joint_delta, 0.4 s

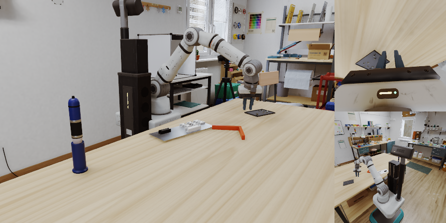R joints 89 34 86 16 70 48, 132 -563 821, 26 15 -95, -59 81 -3, 21. Torso joints 306. Base. Camera -1168 -1083 1147, 75 62 -25, 64 -77 0

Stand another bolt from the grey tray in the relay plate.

R440563413578543576489 B500500500
